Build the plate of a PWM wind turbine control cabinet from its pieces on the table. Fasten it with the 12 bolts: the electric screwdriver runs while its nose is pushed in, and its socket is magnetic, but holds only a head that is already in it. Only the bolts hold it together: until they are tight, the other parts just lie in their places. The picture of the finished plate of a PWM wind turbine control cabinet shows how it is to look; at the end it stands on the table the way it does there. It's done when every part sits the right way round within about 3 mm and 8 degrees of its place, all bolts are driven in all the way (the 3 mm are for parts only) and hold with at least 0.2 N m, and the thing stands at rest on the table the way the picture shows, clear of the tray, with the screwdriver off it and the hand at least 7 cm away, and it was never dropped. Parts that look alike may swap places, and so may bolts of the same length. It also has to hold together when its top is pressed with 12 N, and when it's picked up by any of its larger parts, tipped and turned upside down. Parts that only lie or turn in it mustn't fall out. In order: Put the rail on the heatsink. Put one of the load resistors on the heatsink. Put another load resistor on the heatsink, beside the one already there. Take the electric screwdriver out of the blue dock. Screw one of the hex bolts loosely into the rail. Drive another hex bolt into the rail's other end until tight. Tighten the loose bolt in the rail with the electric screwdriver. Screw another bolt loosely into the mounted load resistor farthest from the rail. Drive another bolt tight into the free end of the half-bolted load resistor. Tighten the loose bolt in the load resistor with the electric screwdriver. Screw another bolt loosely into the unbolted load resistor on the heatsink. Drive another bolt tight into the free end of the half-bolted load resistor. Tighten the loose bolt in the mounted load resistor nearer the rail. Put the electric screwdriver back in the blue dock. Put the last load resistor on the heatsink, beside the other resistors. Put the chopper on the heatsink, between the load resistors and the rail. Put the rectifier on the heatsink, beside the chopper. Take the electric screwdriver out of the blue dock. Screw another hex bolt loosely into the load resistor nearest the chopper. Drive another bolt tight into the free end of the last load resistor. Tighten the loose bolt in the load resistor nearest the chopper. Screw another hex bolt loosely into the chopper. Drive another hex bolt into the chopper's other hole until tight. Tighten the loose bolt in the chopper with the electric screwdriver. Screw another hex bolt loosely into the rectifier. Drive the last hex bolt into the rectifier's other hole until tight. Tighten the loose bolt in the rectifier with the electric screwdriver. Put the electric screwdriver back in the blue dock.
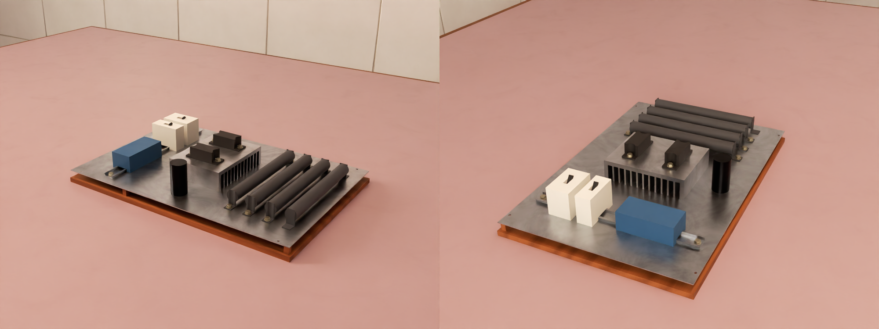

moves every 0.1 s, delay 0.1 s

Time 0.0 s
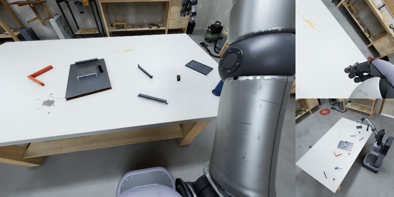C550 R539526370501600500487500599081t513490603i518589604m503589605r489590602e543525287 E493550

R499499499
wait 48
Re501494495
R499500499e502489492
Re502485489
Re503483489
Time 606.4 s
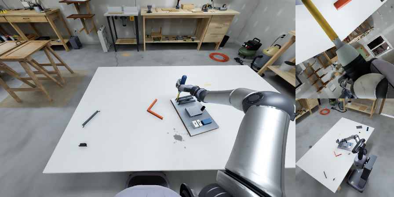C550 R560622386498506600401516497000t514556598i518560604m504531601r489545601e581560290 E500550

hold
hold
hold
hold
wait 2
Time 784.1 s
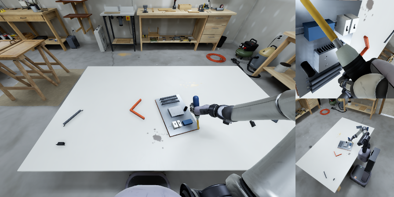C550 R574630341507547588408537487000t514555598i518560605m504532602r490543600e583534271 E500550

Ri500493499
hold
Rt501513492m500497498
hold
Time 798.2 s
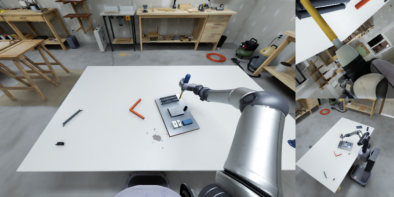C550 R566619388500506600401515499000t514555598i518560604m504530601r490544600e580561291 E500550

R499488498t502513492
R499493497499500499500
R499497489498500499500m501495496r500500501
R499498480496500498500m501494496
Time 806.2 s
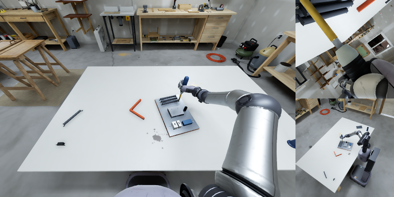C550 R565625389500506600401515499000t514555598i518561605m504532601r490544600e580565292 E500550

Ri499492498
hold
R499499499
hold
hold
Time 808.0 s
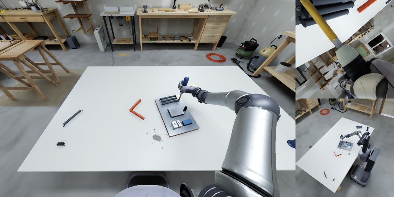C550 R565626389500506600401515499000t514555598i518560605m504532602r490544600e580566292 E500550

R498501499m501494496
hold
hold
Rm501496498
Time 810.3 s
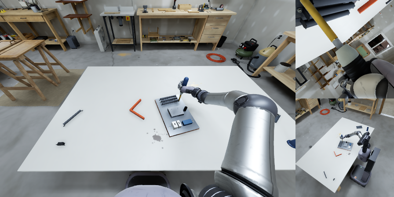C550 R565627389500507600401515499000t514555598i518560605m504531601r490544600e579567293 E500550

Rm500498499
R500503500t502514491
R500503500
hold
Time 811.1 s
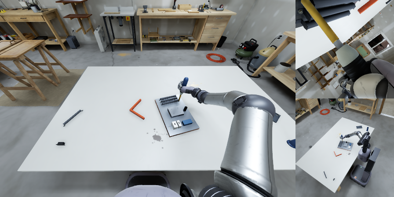C550 R565627389500507600401514499000t514555598i517560604m504532602r490544600e579567294 E500550

hold
hold
hold
hold
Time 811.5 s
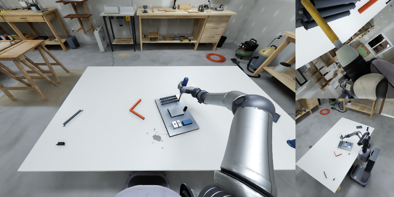C550 R565628389500507600401514499000t514555598i517560604m504532602r490544600e579567294 E500550

hold
hold
hold
hold
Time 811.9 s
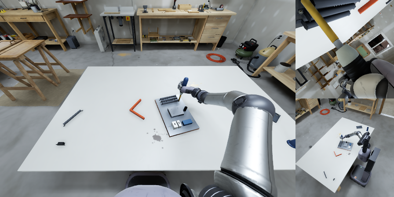C550 R565628389500507600401514499000t514555598i517560604m504532602r490544600e579567294 E500550

hold
hold
hold
hold
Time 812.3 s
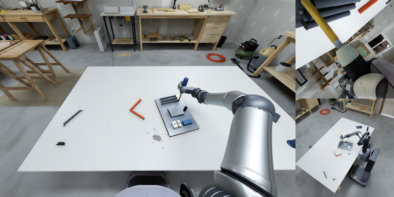C550 R565628389500507600401514499000t514555598i517560604m504532602r490544600e579567294 E500550

hold
hold
R499501499
R499499499
R499496498
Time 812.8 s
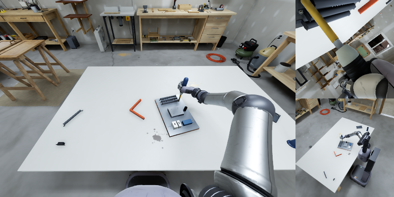C550 R565628389500507600401514499000t514555598i517560604m504532602r490544600e579567294 E500550

R499492498
R500487498i500493499
R500479499
R500470499
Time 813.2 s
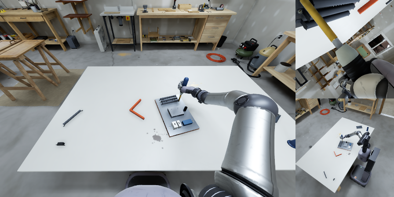C550 R565627388500507600401515499000t514555598i517560604m504532602r490544600e579566292 E500550

R500469499
R500474500
R500481500
hold
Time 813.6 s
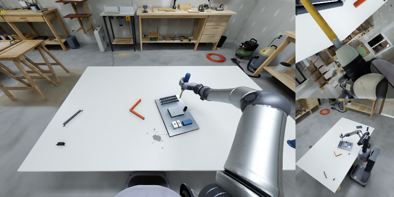C550 R565618389500506600401515499000t514555598i517561605m504532602r490544600e580560291 E500550

R499494499
R499496499
hold
hold
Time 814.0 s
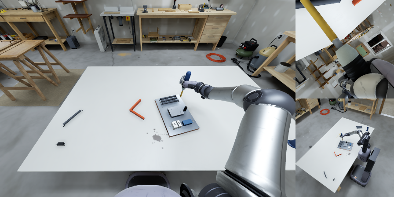C550 R566616389500506600401515499000t514555598i517561605m504532602r490544600e580558290 E500550

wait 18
Rt501514491
hold
hold
hold
Rt501513492
B500499500
B500494500
B500487500
B500479500
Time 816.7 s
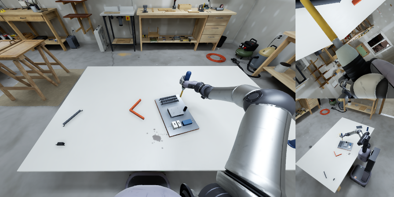C550 R566615389500506600401515499000t514555598i517561605m504532602r490544600e581558290 E500550

B500472500
B500465499
Rt502514491 B500458499
B501452500
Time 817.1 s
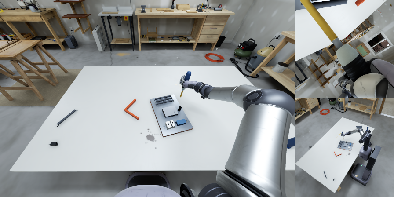C550 R566616389500506600401515499000t514555598i517561605m504532602r490544600e581558290 E500550

B501446500
Rt501513492 B500441499
B500437499
B500434500
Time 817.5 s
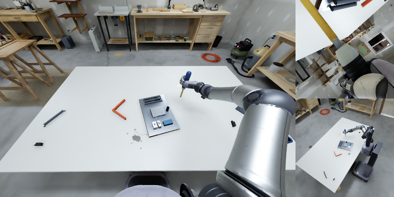C550 R566616389500507600401515499000t514556598i518561605m504532602r490544600e580558290 E500550

B500432500
B500430499
B501429499
B501428499
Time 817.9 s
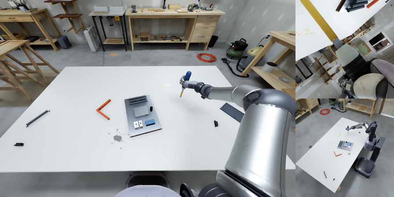C550 R566616389500506600401515499000t514555598i517561605m504532602r490544600e580558290 E500550

B500429499
B500431500
B500434500
Rt501514491 B501437499
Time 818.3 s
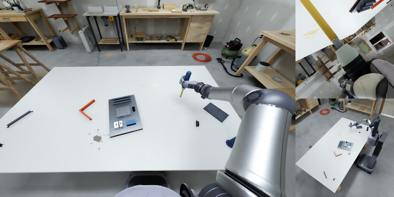C550 R565616389500506600401515499000t514555598i517561605m504532602r490544600e579558290 E500550

B501441499
B500445500
B500451500
Rt501513492 B500457500
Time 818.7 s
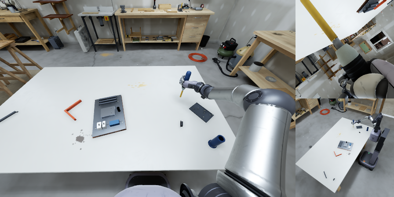C550 R565616389500506600401515499000t514556598i518561605m504532602r490544600e579558290 E500550

B500464499
B500470499
B500478500
B500485500
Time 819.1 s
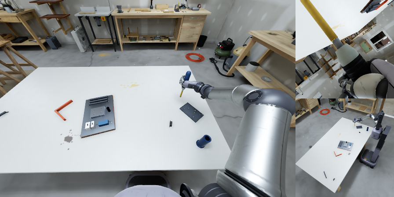C550 R565616389500506600401515499000t514555598i517561605m504532602r490544600e579558290 E500550

B500493500
hold
hold
hold
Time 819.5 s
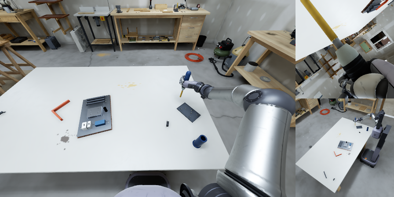C550 R565616389500506600401515499000t514555598i517561605m504532602r490544600e579558290 E500550

hold
hold
Rt502514491
hold
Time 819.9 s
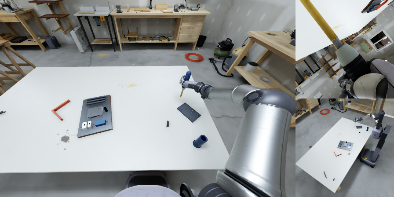C550 R566616389500506600401515499000t514555598i517561605m504532602r490544600e580558290 E500550

hold
Rt501513492
hold
hold
Rt501514491
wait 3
R499498498t501513492
R500499495499499499500
R502501488498496498500
R505503478496493496500
R508506467493489493500t501514491
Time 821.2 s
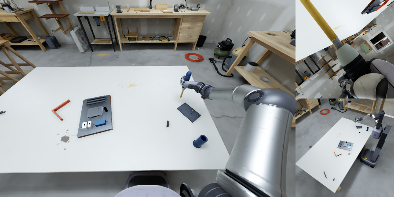C550 R566616388499507600401515498000t514555598i518561605m504532602r490544600e580558290 E500550

R510509458491486491500
R511512451490484490500
R513513447489482489500
R513513445489481489500t501513492
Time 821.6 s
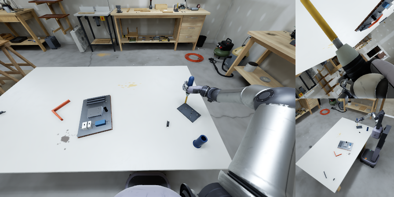C550 R569619376487515598404523483000t514556598i518561605m504532602r490544600e582553286 E500550

R513513444488481488500
R512513443488481488500
R511512443488481488500e499486492
R511512445489482489500
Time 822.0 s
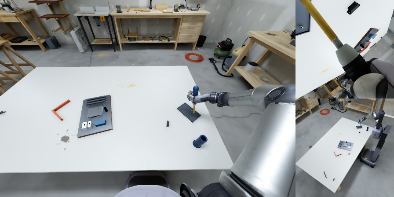C550 R572624359470529591413531461000t514555598i517561605m504532602r490544600e582548283 E500550

R510511449489483490500
R508510457491485491500
R505507467493488493500
R502505478495493495500
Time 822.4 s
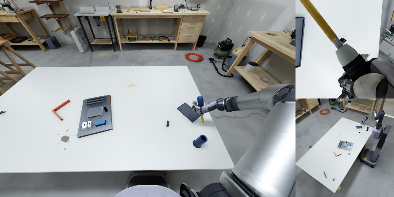C550 R575628343458543580426535443000t514555598i517561605m504532602r490544600e581544281 E500550

R501502487497496497500
hold
Rt501514491
hold
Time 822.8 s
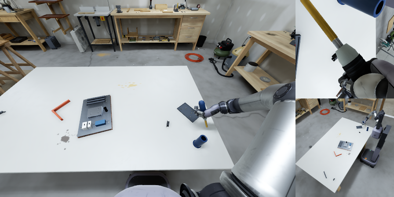C550 R576630337455548576431535437000t514555598i517561605m504532602r490544600e580543281 E500550

hold
Rm500496498
Rt501513492
hold
hold
hold
Rt501514491
hold
hold
hold
Rt501513492
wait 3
Rt501514491
Rr500500501
hold
R499498499500500500500t501513492
R498498502501500503500r500501500
R498498506503500506500
R497498512505500510500
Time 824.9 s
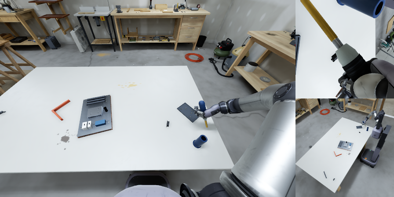C550 R576630337455547576431535437000t514555598i517561605m504532602r490544601e581543281 E500550

R496499518507500514500r500498499
R495499522508499518500
R495499524509499520500
R495498524510499521500
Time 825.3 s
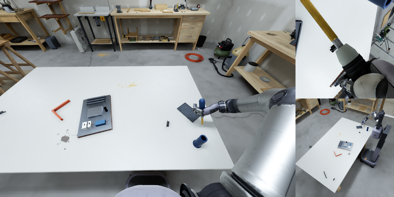C550 R575630342448535578427529438000t514555598i517561605m504532602r489544600e585550283 E500550

R495498524510500520500
R496498520509500518500
R497498516507500514500
R498498510505500509500
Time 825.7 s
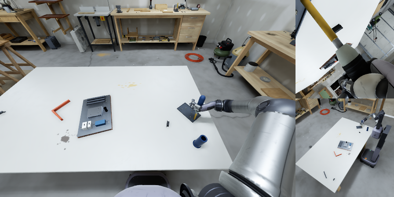C550 R573629350442515580422519440000t514555598i517561605m504532602r489544600e588563285 E500550

R498498505503500505500
hold
hold
R499498499
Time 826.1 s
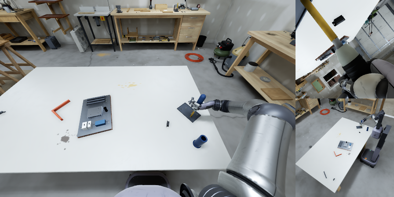C550 R573629353441506580421515441000t514555598i517561605m504532602r489544600e588569286 E500550

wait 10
R498499499
R498500498
R498501498
R498502497
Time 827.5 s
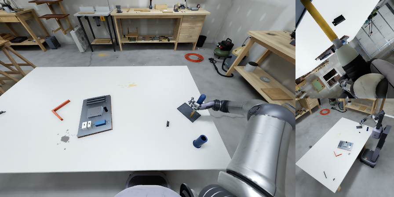C550 R573629353441506580421515441000t514555598i517561605m504532602r489544600e588569286 E500550

R499502498
hold
R499500499
R500500499499501500500
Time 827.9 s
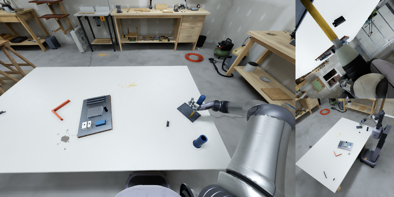C550 R573630353441506580421515441000t514555598i517561605m504532602r489544600e588570286 E500550

R500500499499503500500t501514491
R501500500500507500500
R503500501500514500500
R505500501500519500500t501513492
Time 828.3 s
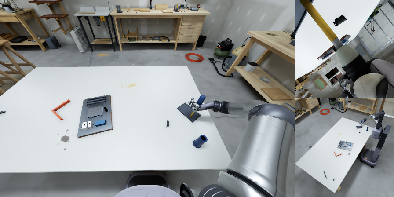C550 R573630353445506583418514444000t514556598i517561605m504532602r489544600e589569286 E500550

R506500501500523500500e515483479
R507500500500524500500
R507500499500525500500
R506500499500525500500
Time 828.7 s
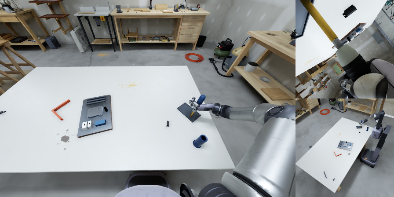C550 R576630354466506594407514466000t514555598i517561605m504532602r489544600e593563281 E500550

R505500499500526500500
R506500498500526499500
R507500498500526499500
R507499497500525500500
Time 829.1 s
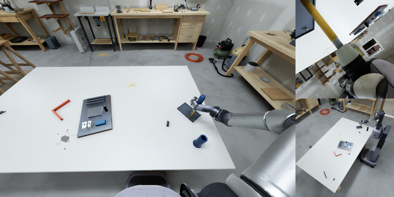C550 R579630354495506600401515494000t514555598i517561605m504532602r489544600e597559273 E500550

R506499497500525500500
R505499497500525500500
R505499497500525500500
R504499496500523500500
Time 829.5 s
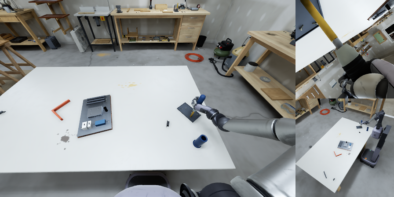C550 R582629353523505597403515522000t514555598i517561605m504532602r489544600e601559266 E500550

R503499496500519500500e506506492
R501499497499513500500t501514491
hold
R500498499
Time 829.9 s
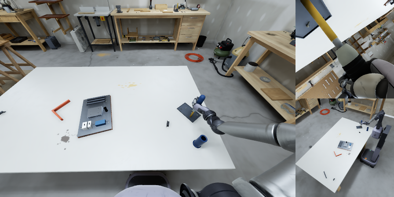C550 R584630352541506591410515540000t514555598i517561605m504532602r489544600e603561263 E500550

R499496499500501500500
R499495500t501513492
R499495500m501496497
hold
